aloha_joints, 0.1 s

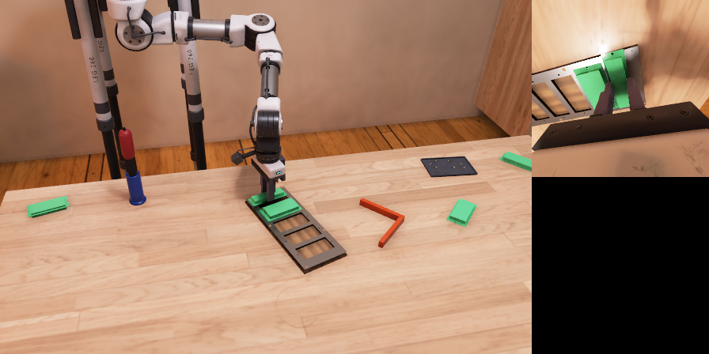R joints -86 89 108 99 -86 -73 60, 639 310 45, 0 0 -100, -96 -28 0, 23. Torso joints 676. Base. Camera 1696 79 894, -79 17 -59, 21 98 0
[-1.500, 1.553, 1.884, 1.727, -1.502, -1.266, 1.052, 0.21, 0.676, 0.000, 0.000, 0.000]

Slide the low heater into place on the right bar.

[-1.508, 1.555, 1.886, 1.704, -1.511, -1.262, 1.059, 0.00, 0.675, 0.000, 0.000, 0.000]
